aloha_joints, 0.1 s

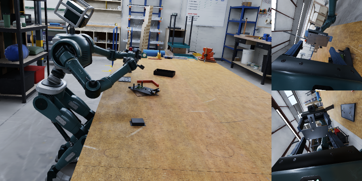R joints 50 38 -44 105 -45 52 37, 425 -4 215, -13 99 1, -14 0 -99, 77. L joints 62 46 -59 98 -26 53 -158, 455 38 213, -12 -99 2, -14 0 -99, 91. Torso joints 237. Base. Camera 497 -1693 511, -1 95 -30, 100 3 6
[1.082, 0.794, -1.028, 1.704, -0.461, 0.921, -2.750, 0.83, 0.877, 0.664, -0.769, 1.834, -0.794, 0.909, 0.654, 0.70, 0.237, 0.000, 0.000, 0.000]

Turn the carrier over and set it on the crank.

[1.081, 0.795, -1.027, 1.704, -0.460, 0.922, -2.751, 0.83, 0.878, 0.664, -0.769, 1.834, -0.795, 0.908, 0.654, 0.63, 0.237, 0.000, -0.005, -0.066]
